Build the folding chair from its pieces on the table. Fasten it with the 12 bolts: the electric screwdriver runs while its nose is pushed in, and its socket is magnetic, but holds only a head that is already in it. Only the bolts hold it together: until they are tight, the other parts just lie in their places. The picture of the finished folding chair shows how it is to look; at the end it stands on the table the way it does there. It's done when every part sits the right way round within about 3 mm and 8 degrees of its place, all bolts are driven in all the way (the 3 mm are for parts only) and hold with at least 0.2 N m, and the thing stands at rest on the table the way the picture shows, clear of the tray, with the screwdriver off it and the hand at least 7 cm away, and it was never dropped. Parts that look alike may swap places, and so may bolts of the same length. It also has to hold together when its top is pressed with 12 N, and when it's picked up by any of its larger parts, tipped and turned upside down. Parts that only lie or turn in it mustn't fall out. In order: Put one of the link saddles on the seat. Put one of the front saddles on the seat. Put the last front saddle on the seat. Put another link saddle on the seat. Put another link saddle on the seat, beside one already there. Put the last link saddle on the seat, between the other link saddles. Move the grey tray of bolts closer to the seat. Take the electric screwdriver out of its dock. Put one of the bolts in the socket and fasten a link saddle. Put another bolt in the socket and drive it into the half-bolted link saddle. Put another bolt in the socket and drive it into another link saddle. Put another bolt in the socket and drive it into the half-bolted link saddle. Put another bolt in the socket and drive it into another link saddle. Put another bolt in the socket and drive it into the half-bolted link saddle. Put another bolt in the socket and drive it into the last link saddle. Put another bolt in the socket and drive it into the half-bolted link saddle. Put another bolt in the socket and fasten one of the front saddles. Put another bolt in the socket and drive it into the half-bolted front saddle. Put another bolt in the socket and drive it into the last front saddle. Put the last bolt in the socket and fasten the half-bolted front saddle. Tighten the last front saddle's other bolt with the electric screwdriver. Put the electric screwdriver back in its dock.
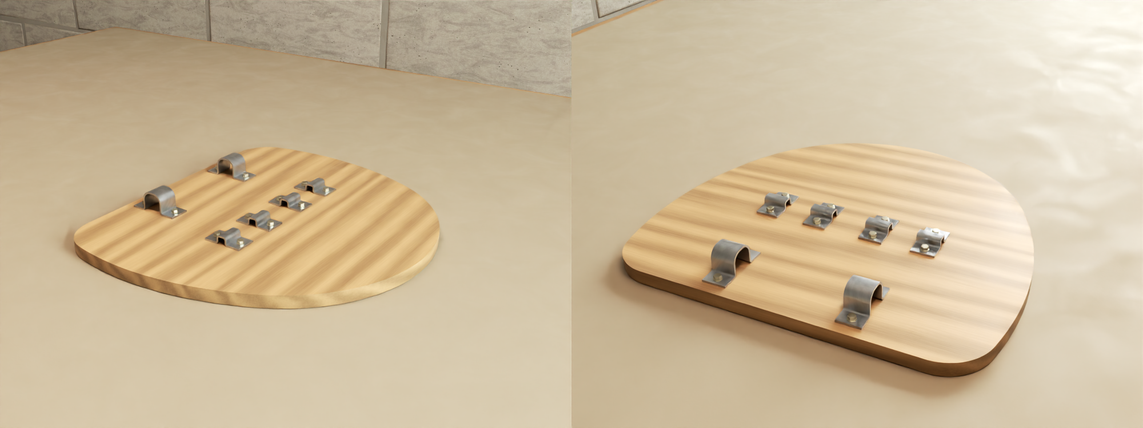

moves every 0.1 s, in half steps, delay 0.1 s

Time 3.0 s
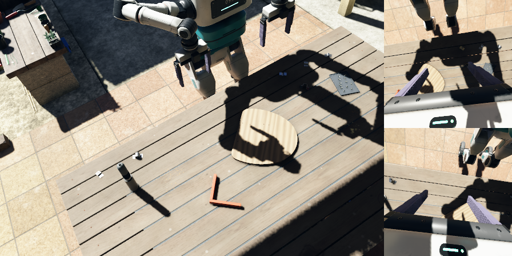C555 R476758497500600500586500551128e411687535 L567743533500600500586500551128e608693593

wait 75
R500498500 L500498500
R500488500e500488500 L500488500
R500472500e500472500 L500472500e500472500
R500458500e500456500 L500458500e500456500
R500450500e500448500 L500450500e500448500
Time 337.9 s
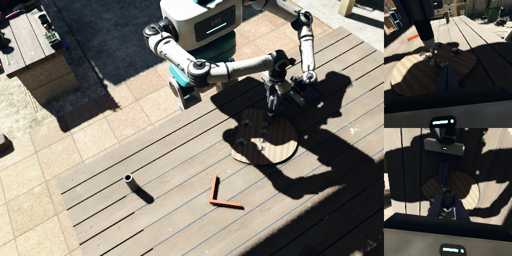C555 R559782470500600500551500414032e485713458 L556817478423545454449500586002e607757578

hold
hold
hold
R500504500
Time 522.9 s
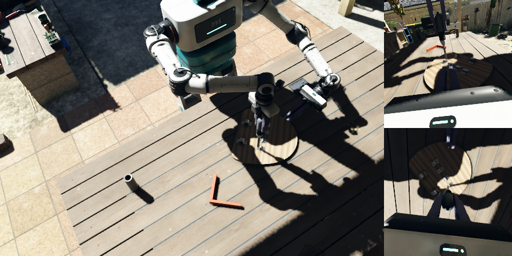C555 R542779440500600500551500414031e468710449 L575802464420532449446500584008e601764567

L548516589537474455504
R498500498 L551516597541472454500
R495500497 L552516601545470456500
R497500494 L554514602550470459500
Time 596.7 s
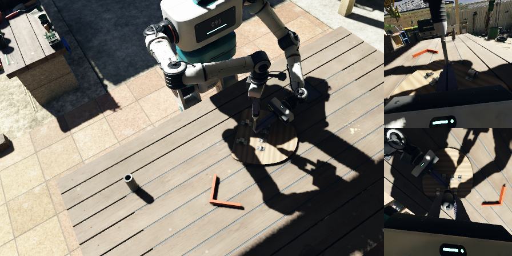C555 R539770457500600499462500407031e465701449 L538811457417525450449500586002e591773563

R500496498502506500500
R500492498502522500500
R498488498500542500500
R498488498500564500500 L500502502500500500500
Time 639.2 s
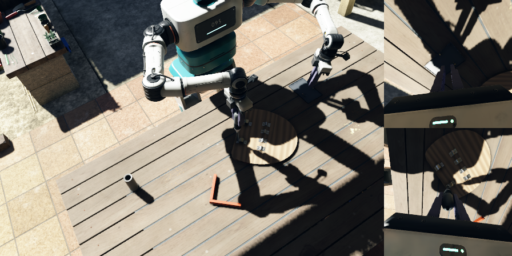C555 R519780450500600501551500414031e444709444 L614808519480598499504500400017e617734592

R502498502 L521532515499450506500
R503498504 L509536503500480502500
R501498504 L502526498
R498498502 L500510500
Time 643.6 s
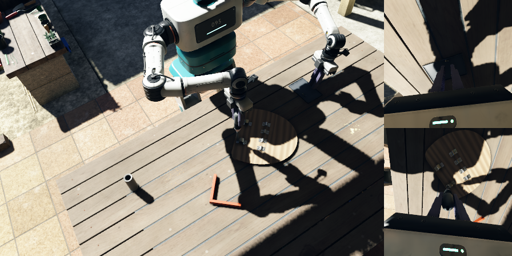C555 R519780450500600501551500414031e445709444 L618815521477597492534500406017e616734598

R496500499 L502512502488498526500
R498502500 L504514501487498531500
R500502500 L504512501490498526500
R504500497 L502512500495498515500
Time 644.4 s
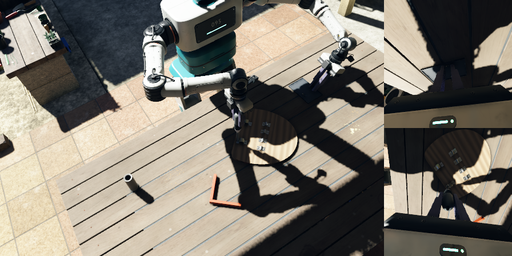C555 R520781449500600501551501414031e445709444 L619821522454587482536500407017e615739596

R499500504 L500502500500500500507
R496500503 L500502500500500500504
R496500501
R497500496 L500502500500500500490
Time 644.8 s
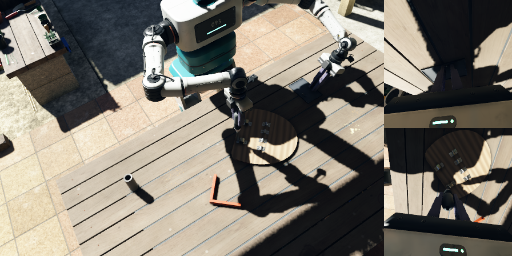C555 R519781450501600500551500414031e445709443 L619821522453587482536500407015e615739596

R499500496 L500502500500500500485
R501500496
R504500497
R504500499
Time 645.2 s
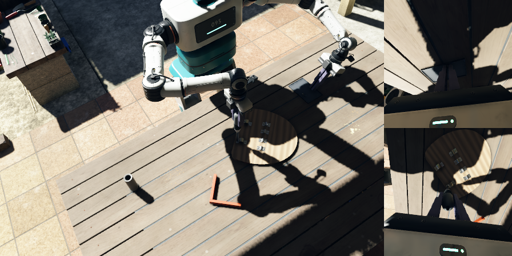C555 R519781450500600501551501414031e444709443 L619820522454587482536500407006e615739596

R502500502
R500502502
hold
hold
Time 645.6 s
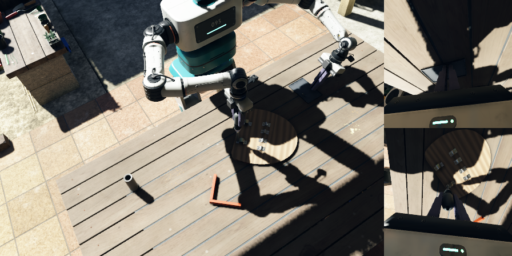C555 R520781450500600500551500414031e445709444 L619820522454587482536500407006e615739596

hold
R500502502
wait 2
R500502500
L493498497
L487488494
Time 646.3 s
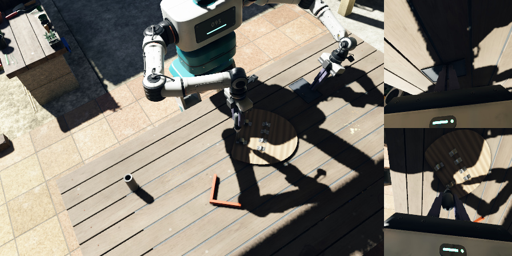C555 R519781450500600500551500414031e445709444 L619820522453587482536500407006e615739596

L486484492
L486494490
L491508494
R500502500 L495516497
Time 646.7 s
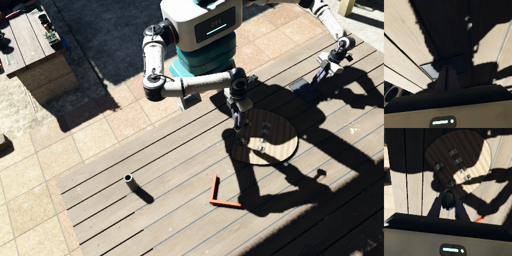C555 R519781450500600500551500414031e445709443 L616818520454587482536500407006e615738597

L498512500
L500506500
L500504500500500500514
L500504500500500500507
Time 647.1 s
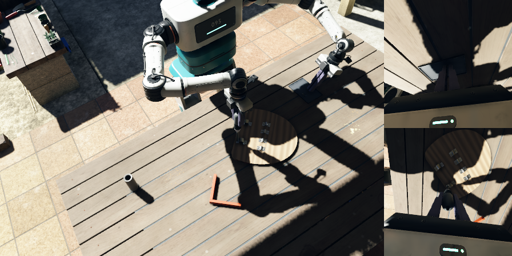C555 R519781450500600500551500414031e445709443 L616820520453586482536500407006e615739596

hold
hold
hold
hold
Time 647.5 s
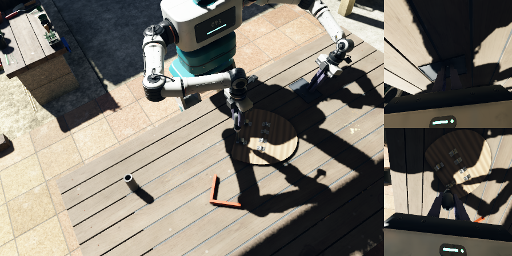C555 R519781450500600500551500414031e445709443 L616821520453586482536500407013e615739596

L500494500500508498500
L500484502502524498500
L499482506501548496500
L499490508501576492500
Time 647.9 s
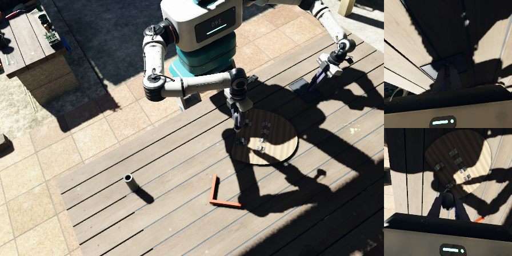C555 R519781450500600500551500414031e445709443 L616819520452587488524500403013e615739594

L502498510500594490500
L504498510498600490500
L506498509496602490500
L507500507494604491500e501490457
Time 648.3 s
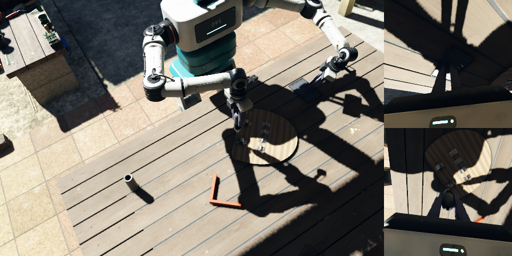C555 R519781450500600501551500414031e445709443 L616818523461590518456499410013e616741580

L509502503492604491503
L510500500493602493500
L510500498491602495500
L511500496489602498500
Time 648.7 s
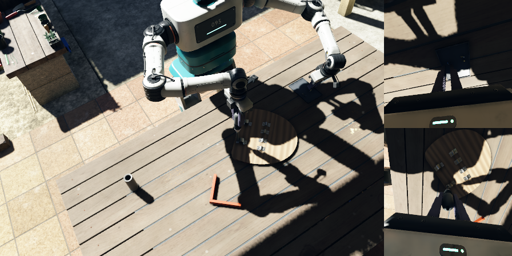C555 R519781450500600501551500414031e445709443 L618818523489594534405500468015e616740573

L511500494490602500496
L509498492490600504500
L506498491491600506495
L505498491491602506505
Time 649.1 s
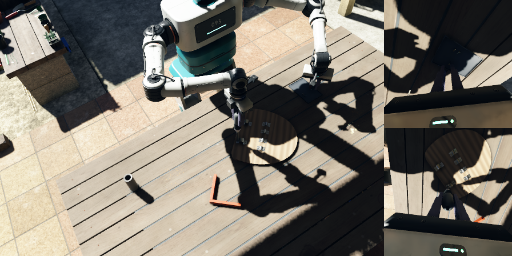C555 R519781450500600501551500414031e445709443 L620817522512596525410500543016e617737577

L503498491493602507500
L501498492495602509500
L498500490496602511500
L498500490498602511500
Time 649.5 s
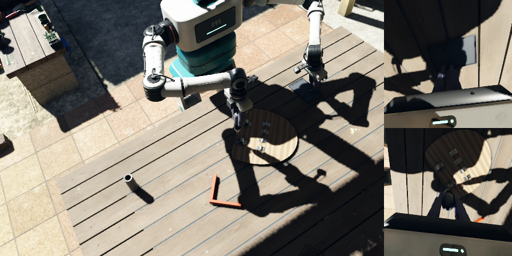C555 R519781450500600501551500414031e445709443 L621817520520598507466500594011e618734586

L497500492500602510500
L497498492502602512500
L495498493504602511503
L495498495506604509500e501486506
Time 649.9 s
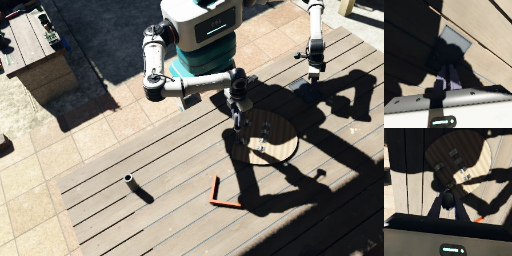C555 R519781450500600500551500414031e445709443 L620817518512599495541500591011e618730594

L496498499507602507500
L498498498507598505500
L496500499507584505496
L498498500507562503500
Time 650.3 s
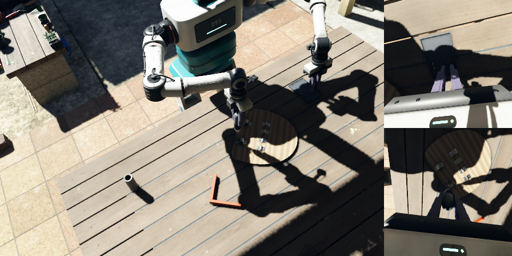C555 R519781450500600500551500414031e445709443 L619817517502600494592500539014e618729594

L500498500504538499500
L500500500502516500505
L500502500500504500500
L500500500
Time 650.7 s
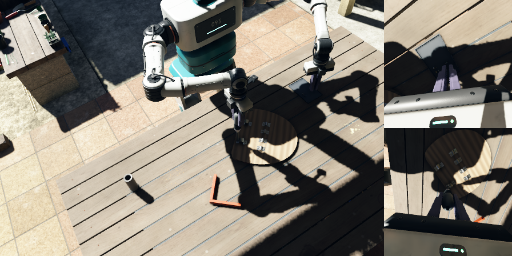C555 R519781450500600501551500414031e445709443 L619816517501600497599500516009e618729592

hold
hold
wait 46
L500500500500496500500
L498500500500476500500
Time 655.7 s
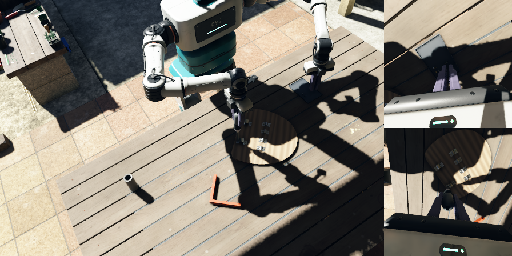C555 R519781450500600501551500414031e445709443 L619816517501600496599500516009e618729592

L498500500500452500500
L498500500500428500500
L498500500500412500500
L498500500500404500500
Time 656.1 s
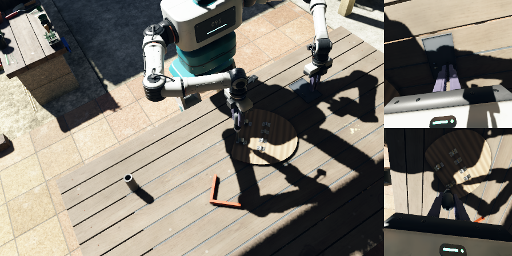C555 R519781450500600500551500414031e445709443 L618816518502600497583500555009e618729592

L498500500500400500500e501500492
L498500500500400502500
L498500500500400500500
L496500501500400500500
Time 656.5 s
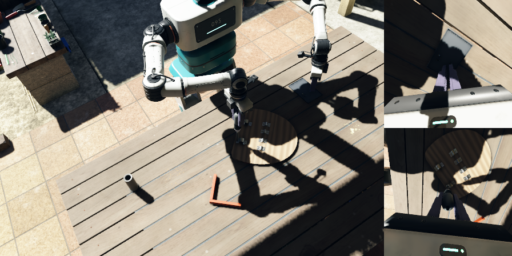C555 R519781450500600501551500414031e445709443 L618816518503600499524500597009e618730591

L496500501500400500500
L498500502500400500500
L498500502500400500500
L498500502500400500500
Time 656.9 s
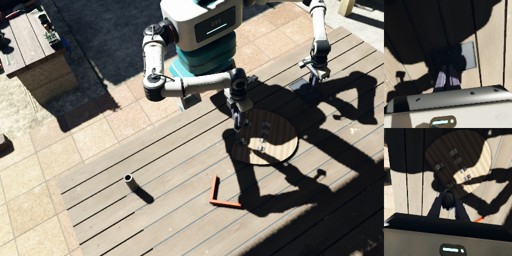C555 R519781450500600501551500414031e445709443 L617816518503600502451500587009e618731590

L496500501500400500500e502498498
L496500501500400500500
L498498498500400500500
L494500499500400500500
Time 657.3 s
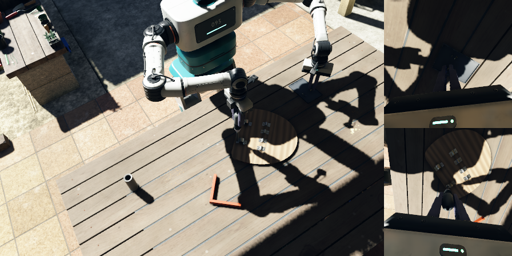C555 R519781450500600501551500414031e445709443 L617816518501600503404500529009e618732589

L494502499500400500500
L496500501500400500500
L496500501500400498500
L496500501500402498500
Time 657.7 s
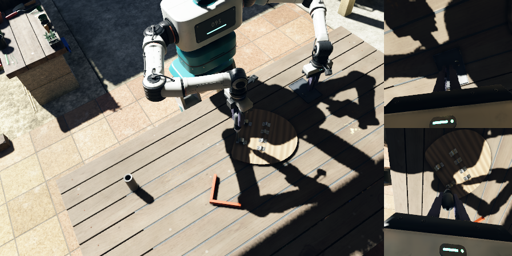C555 R519781450500600501551500414031e445709443 L616816518498600503410500456009e618733589

L498500498500402500500
L498500500500400500500e501496506
L498500498500400500500
L498498498500400500500
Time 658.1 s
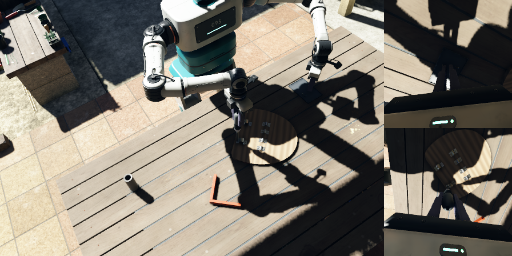C555 R519781450500600500551500414031e445709443 L615816518497600501465500406009e617733591

L498500500500400500500
L498500500500404500500
L498500498500414500500
L498500500500432500500
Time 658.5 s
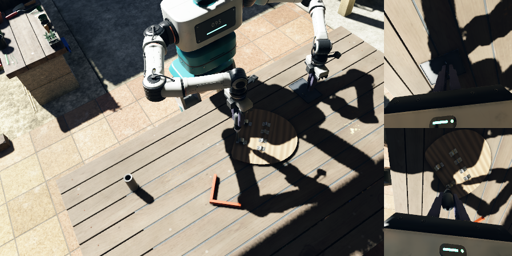C555 R519781450500600500551500414031e445710444 L615816518497600498536500407009e617734593

L500500500500454500500
L500500500500478500500
hold
hold
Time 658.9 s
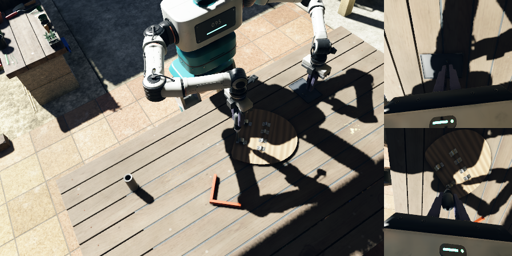C555 R519781450500600501551500414031e445710444 L614816518498600498561500421009e617734593

L500500500500500500500
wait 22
L502506502500496500500
L505520503500488500500
L505526503500484500500
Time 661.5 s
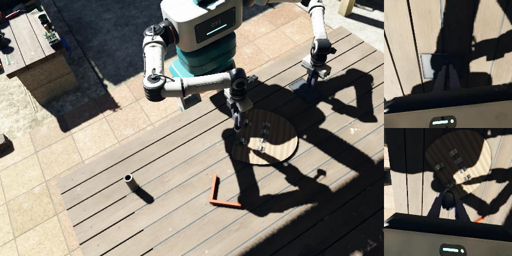C555 R519781450500600501551500414031e445710443 L615817518498600497563500422009e617734593

L502520502500490500500
L502514502500496500500
L502514502
L500512502
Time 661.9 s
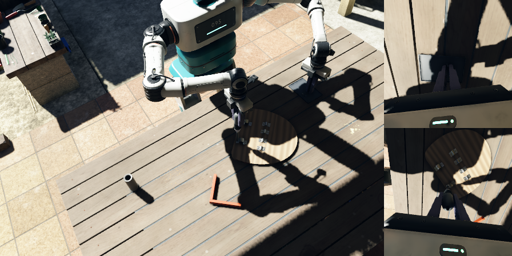C555 R519781450500600501551500414031e445710443 L615821519498600498568500427009e617736593

hold
L500502500500500500503
L500502500500500500503
L500502500500500500491
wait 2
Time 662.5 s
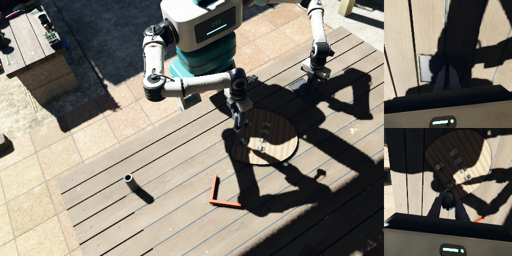C555 R519781450500600500551500414031e445710444 L616822519498600497568500427011e617736593

hold
hold
hold
hold
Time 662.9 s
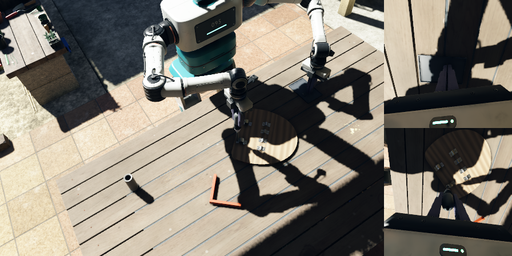C555 R519781450500600500551500414031e445710443 L615822519498600497568500427002e617736593

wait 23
R500502500 L500484500
R500504500 L498462500
R498508500 L486446490500526500500
R498510500 L470446477502560498500e506486475
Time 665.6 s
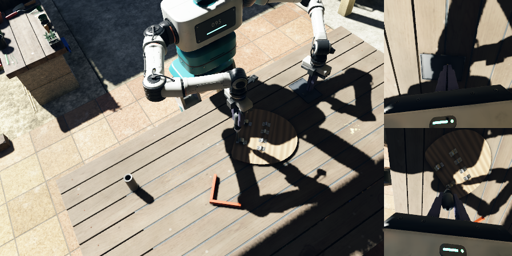C555 R519781450500600500551500414031e445710444 L615817519498600497566499425002e617735594

R498510500 L458462467503584495500
R500510498 L451484466503598495500
L449496466501604496500
R500508500 L451496464499604494500
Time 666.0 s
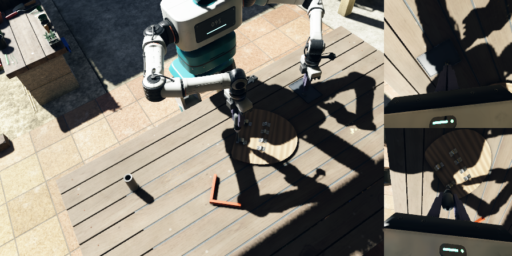C555 R519782450500600501551500414031e444710443 L605810512500600500507500400002e618734587

L451498462499604494500
R500508500 L452496460497604494500
L452496460495604497500e499498462
L452496460495606497500
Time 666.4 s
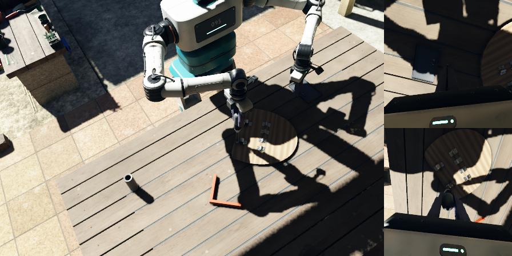C555 R519782450500600500551500414031e445710443 L594809504503600497434500425002e617736578

L451496462493606497500
L447496463492604499500
L437496456484602501500
L430498445476598502500
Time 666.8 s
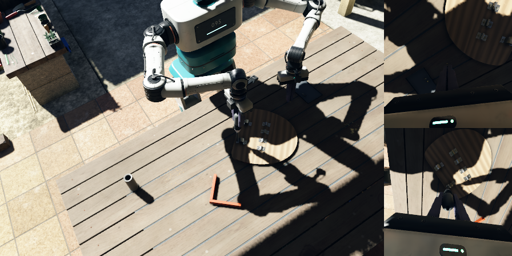C555 R519782450500600500551500414031e445710443 L583808495500599489400499495002e616736570

L416498438465588508500
L404498429454574518500e495516507
L400498428448560529500
L398496430448548538500
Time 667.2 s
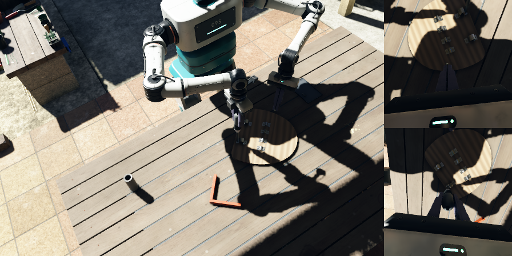C555 R519782450500600500551500414031e445710443 L563808481478592467416500555002e615739568

L405494431451540543500
L411494434457536544500
L416498438461532543500
L414508438467530542500
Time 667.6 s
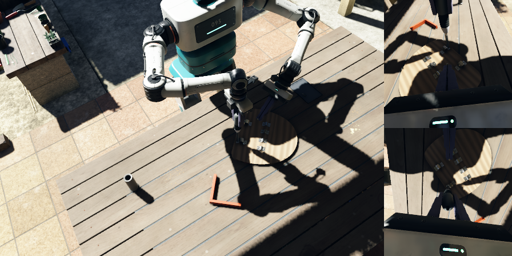C555 R519782450500600500551500414031e445710443 L543807468441565453437499578002e611749569

L421524445475522533500
L440540462487510517500
R500504500 L462544478495502505500
R500500500 L482532489
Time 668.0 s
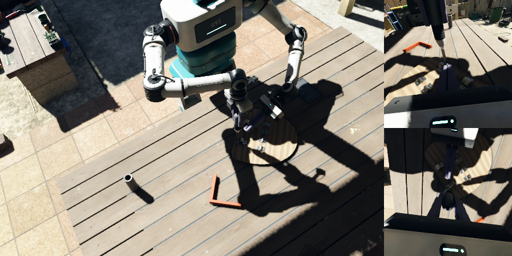C555 R519782450500600501551500414031e445710443 L527813458423545454449500586002e598765560

R500498500 L495522495
L500518498
L500514500
hold
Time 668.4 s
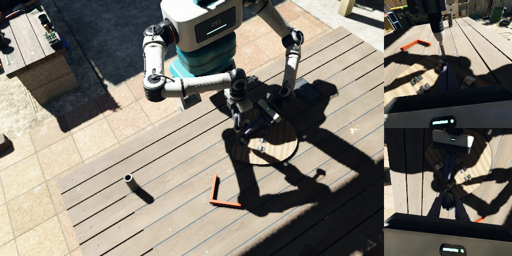C555 R519782450500600500551500414031e445710443 L526817456423544454449500586002e595768558

R500500500 L500506502
hold
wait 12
R500494500
R500474500
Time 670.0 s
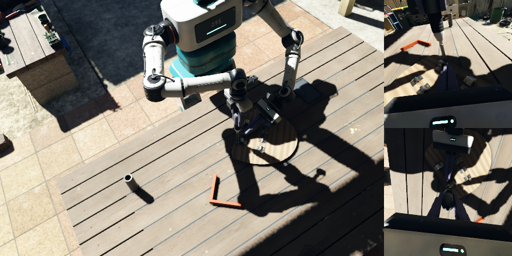C555 R519782450500600500551500414031e445710443 L526817456423544454449500586002e595768559

R500448500500504500500
R504428501500520500500 L502506500
R507426503500542500500 L500502502500500500500
R511452506500570500500 L500488502494500511500
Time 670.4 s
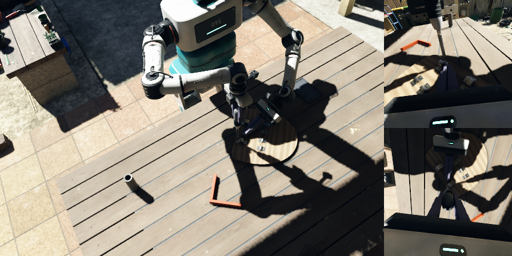C555 R520772450500600501545500411031e445706444 L526817456423544454449500586002e594768558

R514480510500592500500e513476506 L503472504488500522500
R514496512500602500500 L504468501486500525500
R514498512498604500500 L504474499487500520500
R514500512500604500500 L502486500492500512500
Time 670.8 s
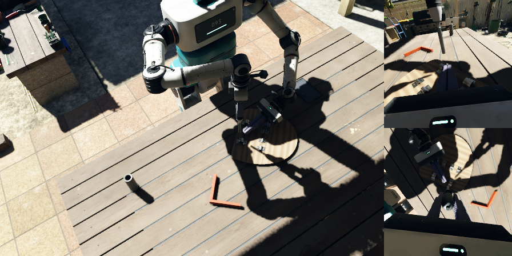C555 R522766452500600500483500401031e447700445 L526813457418531451449500586002e592772562

R515500514500602500500
R513500514500600500500
R512500512500590500500e513484506
R510504508500566500500
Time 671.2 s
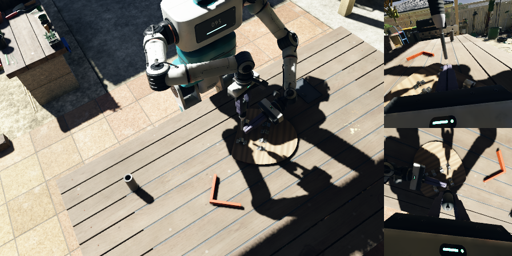C555 R525766455500600500419500441031e451698446 L527811457417525450449500586002e590774563

R505506505500542500500
R502504502500520500500
L500498500
hold
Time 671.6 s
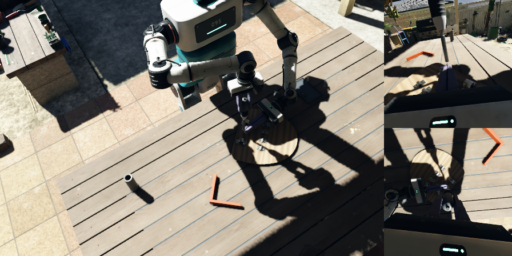C555 R527767456500600500404500473031e452697447 L527811457417525450449500586002e590774563

R500498502500500500500
hold
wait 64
R500500500
R502504500
